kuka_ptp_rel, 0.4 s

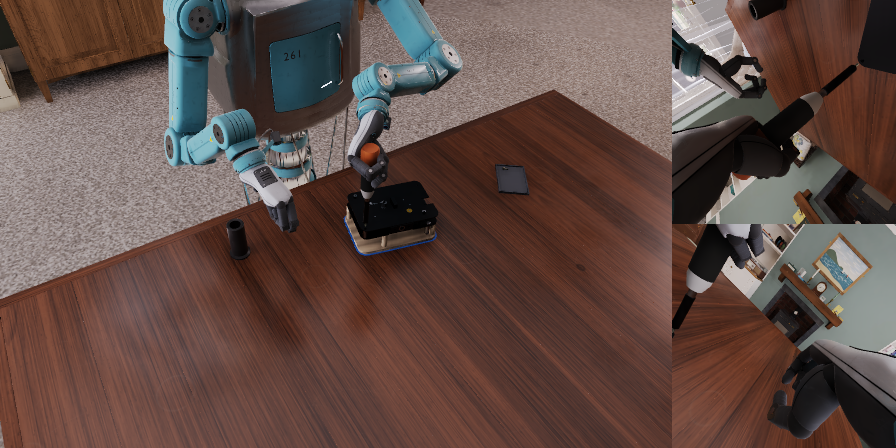R joints 11 17 3 130 14 -81 9, 484 -281 926, 26 0 -97, 97 0 26, 5, tips 18 32 107, 18 61 108, 6 43 74. L joints 62 9 -68 101 9 -57 -43, 570 -93 1025, 96 1 -27, 5 97 24, 0, tips 37 -65 101, 20 -34 73, 6 -34 72. Torso joints 308. Base. Camera 1146 -619 1698, -57 40 -72, 57 82 0

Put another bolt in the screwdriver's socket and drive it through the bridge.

R: GRIP(4.8)
L: PTP_REL {A1 -0.64, A2 0.09, A3 -0.27, A4 -0.27, A5 -0.72, A6 0.62, A7 0.20}
